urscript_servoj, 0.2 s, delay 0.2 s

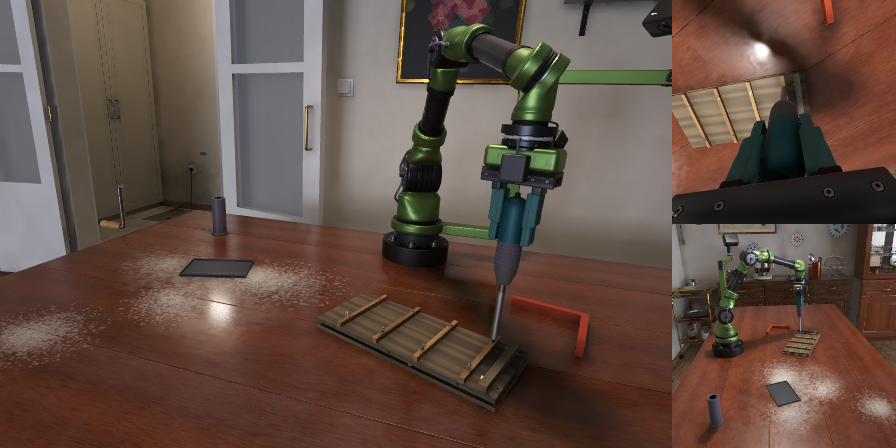R joints -19 23 7 84 -28 85 24, 416 183 204, 2 -1 -100, 37 93 -1, 34. Camera 1030 119 371, -91 -30 -27, -32 95 3
servoj([-0.3357, 0.4094, 0.1170, 1.4713, -0.4962, 1.4891, 0.4144])
rq_move(163)

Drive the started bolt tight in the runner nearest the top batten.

servoj([-0.3361, 0.4104, 0.1172, 1.4778, -0.4931, 1.4783, 0.4198])
rq_move(190)
